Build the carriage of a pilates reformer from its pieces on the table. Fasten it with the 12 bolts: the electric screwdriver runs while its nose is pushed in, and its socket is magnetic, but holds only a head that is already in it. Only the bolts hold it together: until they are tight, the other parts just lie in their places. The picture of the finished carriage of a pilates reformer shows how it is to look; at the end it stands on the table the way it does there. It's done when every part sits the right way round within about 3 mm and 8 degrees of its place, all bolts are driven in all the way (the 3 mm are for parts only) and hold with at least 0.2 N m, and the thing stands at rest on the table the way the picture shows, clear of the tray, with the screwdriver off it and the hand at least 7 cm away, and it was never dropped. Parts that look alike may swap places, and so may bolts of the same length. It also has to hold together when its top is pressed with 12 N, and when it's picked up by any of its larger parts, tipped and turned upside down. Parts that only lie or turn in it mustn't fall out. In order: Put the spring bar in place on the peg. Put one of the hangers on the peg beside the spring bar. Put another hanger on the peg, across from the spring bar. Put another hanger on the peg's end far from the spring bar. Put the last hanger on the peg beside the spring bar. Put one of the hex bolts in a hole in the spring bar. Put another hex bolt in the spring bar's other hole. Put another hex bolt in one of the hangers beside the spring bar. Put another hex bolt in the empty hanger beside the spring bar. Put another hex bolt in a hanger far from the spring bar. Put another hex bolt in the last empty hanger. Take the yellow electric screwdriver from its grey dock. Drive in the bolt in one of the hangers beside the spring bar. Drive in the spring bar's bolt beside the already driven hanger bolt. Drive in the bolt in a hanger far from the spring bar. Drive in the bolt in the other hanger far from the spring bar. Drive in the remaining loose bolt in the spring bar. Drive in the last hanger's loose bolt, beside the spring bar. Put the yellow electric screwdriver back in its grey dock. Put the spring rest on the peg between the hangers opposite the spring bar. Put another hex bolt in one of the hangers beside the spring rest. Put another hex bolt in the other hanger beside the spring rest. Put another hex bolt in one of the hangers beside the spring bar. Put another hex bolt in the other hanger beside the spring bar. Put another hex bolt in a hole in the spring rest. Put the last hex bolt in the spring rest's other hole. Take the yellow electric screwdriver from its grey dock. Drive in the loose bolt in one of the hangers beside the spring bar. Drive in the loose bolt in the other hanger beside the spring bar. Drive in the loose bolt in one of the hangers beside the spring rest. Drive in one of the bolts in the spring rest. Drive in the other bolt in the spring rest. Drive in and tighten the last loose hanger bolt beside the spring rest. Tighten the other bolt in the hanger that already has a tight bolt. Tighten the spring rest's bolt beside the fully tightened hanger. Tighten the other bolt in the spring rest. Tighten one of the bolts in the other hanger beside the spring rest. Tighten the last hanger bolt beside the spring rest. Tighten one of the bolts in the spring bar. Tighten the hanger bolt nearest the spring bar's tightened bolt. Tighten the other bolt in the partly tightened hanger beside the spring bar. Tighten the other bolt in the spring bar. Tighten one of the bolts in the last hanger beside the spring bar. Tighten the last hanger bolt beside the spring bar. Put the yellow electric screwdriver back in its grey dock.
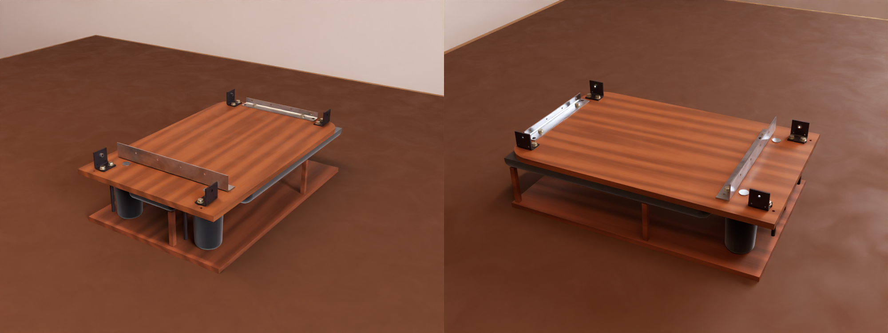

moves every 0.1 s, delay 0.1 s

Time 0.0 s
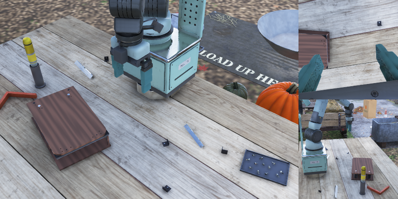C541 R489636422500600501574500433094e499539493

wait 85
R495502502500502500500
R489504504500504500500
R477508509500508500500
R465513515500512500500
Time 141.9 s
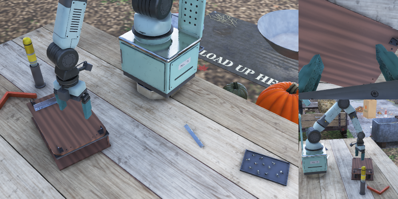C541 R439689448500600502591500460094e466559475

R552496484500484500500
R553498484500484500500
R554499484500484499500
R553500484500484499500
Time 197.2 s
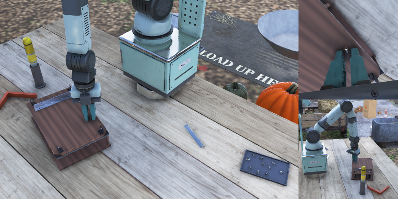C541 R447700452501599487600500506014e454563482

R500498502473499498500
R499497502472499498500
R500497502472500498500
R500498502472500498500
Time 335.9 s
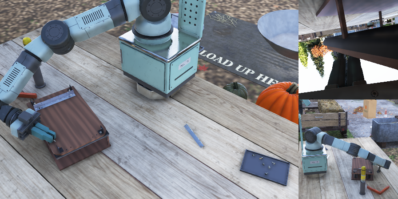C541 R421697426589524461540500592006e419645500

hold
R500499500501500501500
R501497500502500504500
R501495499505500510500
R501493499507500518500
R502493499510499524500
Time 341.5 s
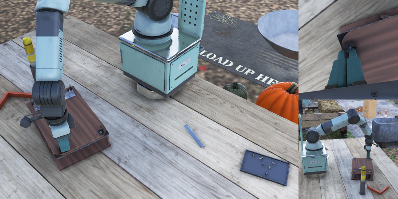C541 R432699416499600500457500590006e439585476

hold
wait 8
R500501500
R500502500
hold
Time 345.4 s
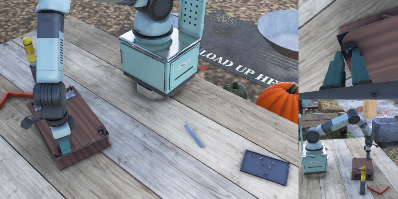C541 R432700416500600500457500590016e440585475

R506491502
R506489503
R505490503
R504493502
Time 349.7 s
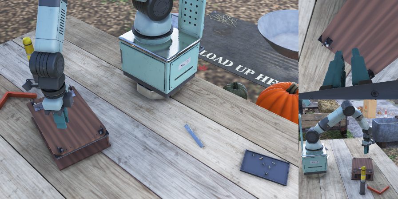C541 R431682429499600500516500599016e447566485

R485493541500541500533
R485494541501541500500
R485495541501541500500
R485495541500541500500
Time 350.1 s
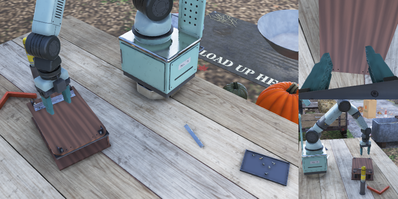C541 R425678446500600500569500572060e451558493

R485495541500541500500
R484495542500542500500
R485497542500541500500
R485497542500541500500
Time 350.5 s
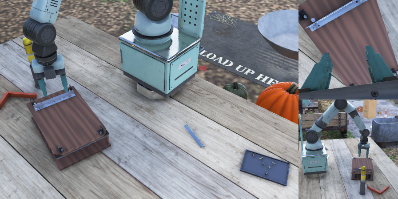C541 R418676463500600500598500521060e453553500

R484497542500541499500
R484496542500541499500
R485498542501541500500
R485499543501542500500
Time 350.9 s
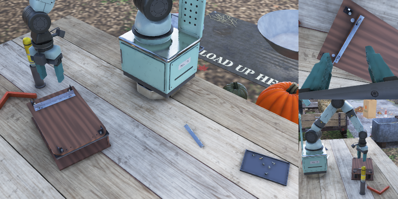C541 R412675480501600500593499463060e454551505

R485501542500542500500
R485501542500541500500
R485502541500540500500
R483502541501539500500
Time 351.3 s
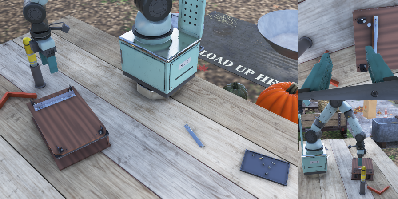C541 R405675497501600500556500417060e453550510

R482503545501536500500
R483504545500528500500
R485506543500518500500
R488508535500508500500
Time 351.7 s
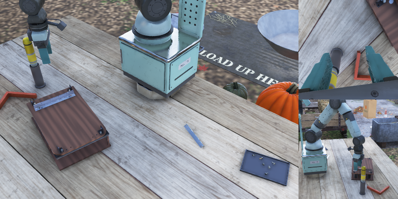C541 R398676515501600500509500400060e448553514

R493509522
R497508511
hold
R499501501
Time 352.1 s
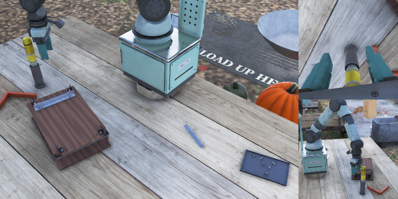C541 R395679525501600500502500400060e444555519

hold
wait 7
R498500500
R492500500
R485500500
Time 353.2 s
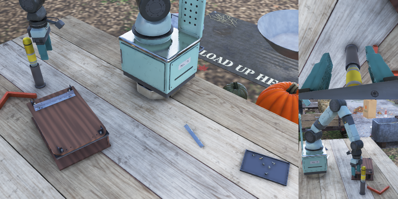C541 R394680525501600500502500400060e444556519

R477500499
R472501499
R473501499
R479501500
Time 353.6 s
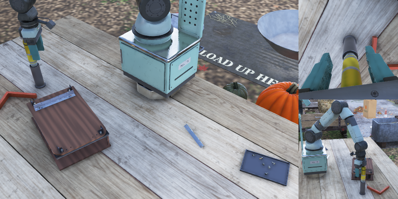C541 R385680525501600500502500400060e440559518

R486500500
R492500500500500500460
R496500500500500500460
R499500500500500500460
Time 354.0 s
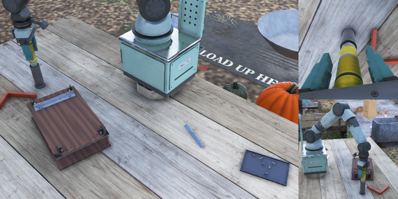C541 R380680525501600500502500400060e436563518

R500500500500500501460
R500500500500500501461
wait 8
R500498500
R500496500
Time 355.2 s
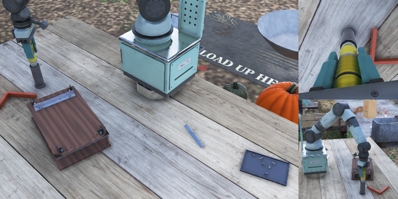C541 R379680525501600500502500400036e436563518

R500488500
R500479500
R500468500
R501461501
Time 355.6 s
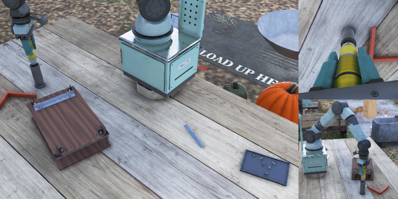C541 R380674525501600500502500400036e439561518

R500455500
R499454499
R501456494
R504464488
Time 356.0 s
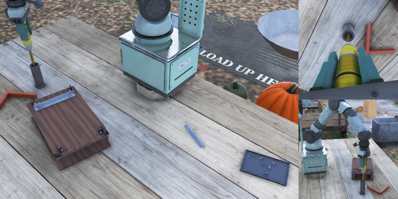C541 R380657525501600500502500400036e447553519

R507476474
R509489462
R512498452
R514500449
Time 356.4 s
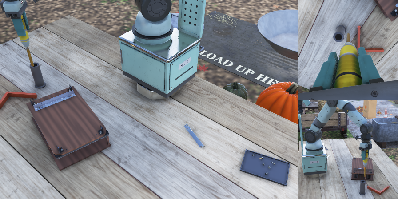C541 R383649513501600500502500400036e453549515

R515501447
R515502447
R514502447
R514502448
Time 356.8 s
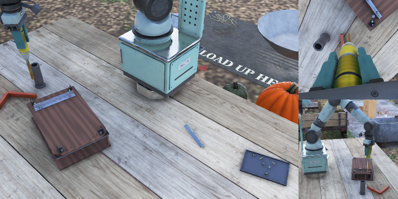C541 R389650492501600500502500400036e457548507

R513505457
R511510467
R507512481
R503511491
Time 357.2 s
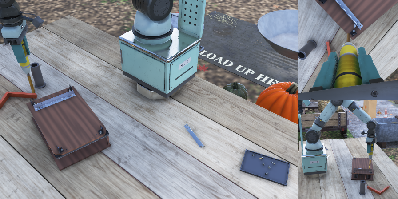C541 R394653475501600500502500400036e459550500

R500506499
hold
hold
hold
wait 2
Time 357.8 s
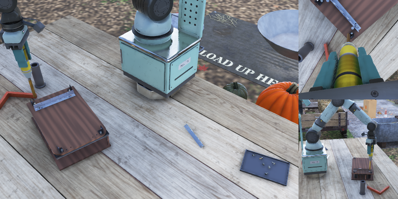C541 R394655474501600500502500400036e458551498

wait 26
R500502500
R500504500500500499500
R500507500
R500508500
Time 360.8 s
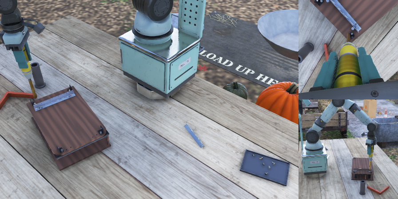C541 R394656474501600500502500400036e457551498

R500508500
R500507500
hold
hold
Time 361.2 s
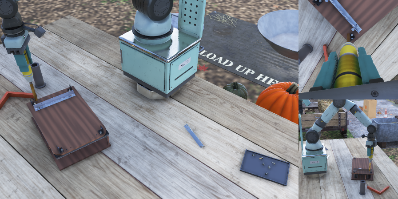C541 R394660474502600500502500400036e456553497

hold
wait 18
R498499497
R496500494
R496500493500500499500
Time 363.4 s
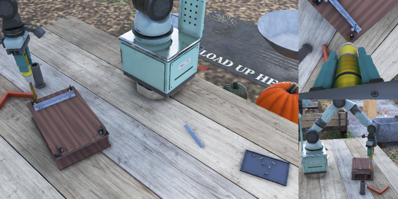C541 R393660474501600500502500400036e455553497

R498500494
hold
R499500498
hold
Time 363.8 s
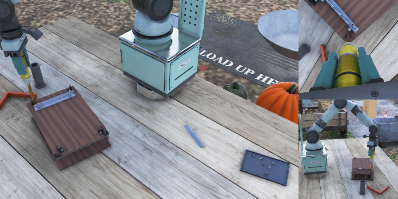C541 R393660472502600500502500400036e454554496

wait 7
R500499501
R501499501
R502499502499500501500
hold
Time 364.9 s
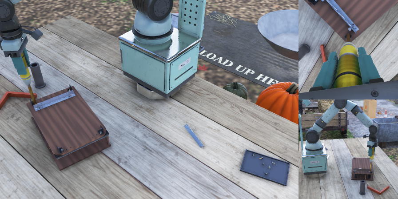C541 R393661472502600500502500400036e454554496

hold
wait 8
R499499499
R498499498501500499500
hold
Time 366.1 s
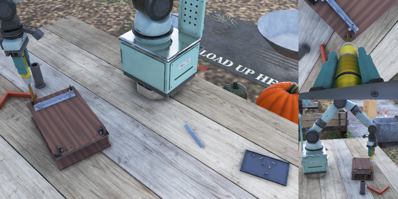C541 R393661472502600499502499400036e454554496

hold
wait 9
R500500500
R500501500
hold
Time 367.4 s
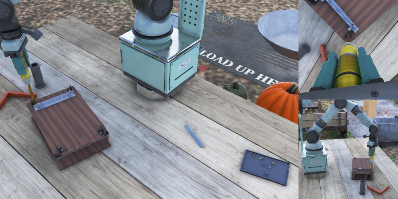C541 R392661472502600500502500400036e454555496

R500500500
hold
R499500500
R500502500
R500504501499500501500
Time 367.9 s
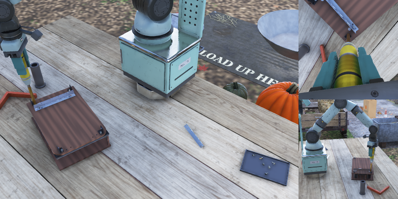C541 R392661472503600500502500400036e454555495

R501506501
R500506501
R500505500
R500504500
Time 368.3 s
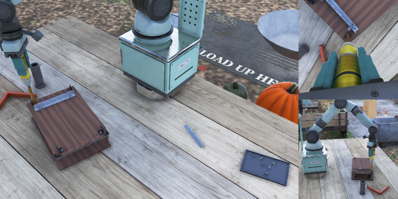C541 R392662472502600499502499400036e453555496

hold
hold
hold
hold
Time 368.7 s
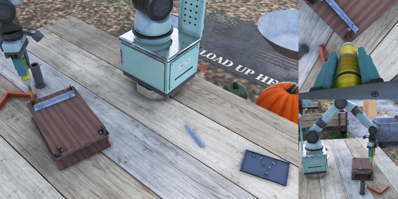C541 R392662472502600499502499400036e453555496

R500504500
hold
hold
hold
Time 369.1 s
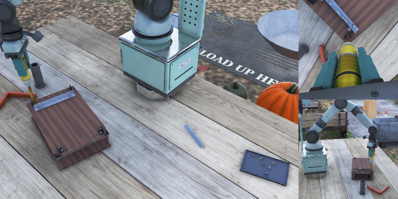C541 R392663472502600499502499400036e453555496

hold
hold
R500502500
R500500500
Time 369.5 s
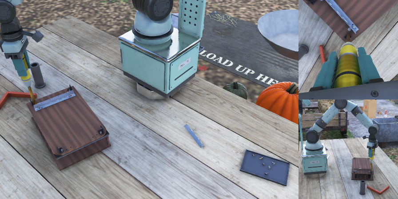C541 R392663472502600499502499400036e453555496

R500499500
R500499500
hold
hold
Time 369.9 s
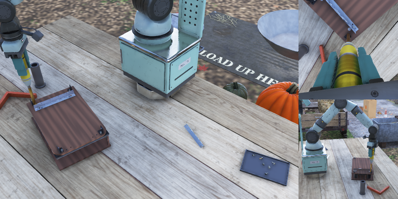C541 R392662472502600499502499400036e453555496

hold
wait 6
R500498500
R500496500
R500493500
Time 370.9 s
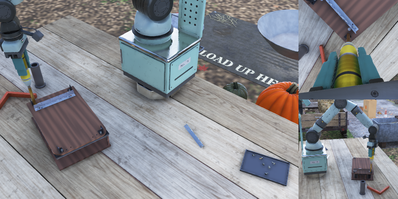C541 R392662472502600499502499400036e453555496

R500491500
R500488499
R501485498
R502485495501500501500
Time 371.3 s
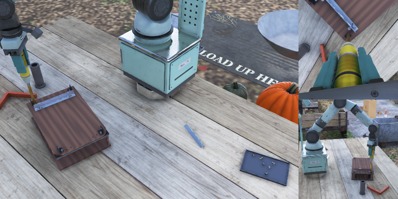C541 R393658472502600499502499400036e455554496

R504489493
R505494489
R506497488
R506500487
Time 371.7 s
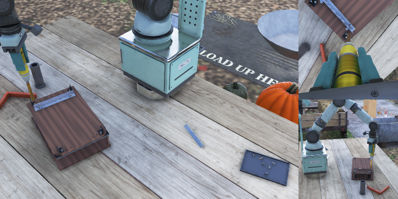C541 R394655468501600500502500400036e457552496

R506502488
R504507491
R502511495
R501512499
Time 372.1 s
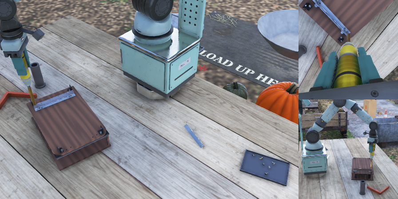C541 R396657464501600500502500400036e458553493

R500508500
R500503500
R500500500
hold
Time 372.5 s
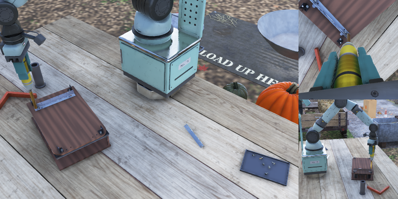C541 R396660464501600500502500400036e457554492

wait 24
R501499502
R504500505
R505500506499500500500
R505500506
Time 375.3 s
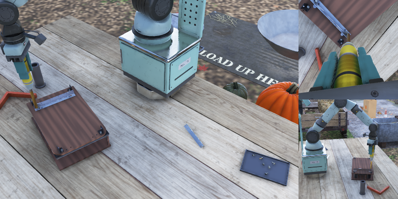C541 R397660465501600500502500400036e457554493

R504500504
hold
hold
hold
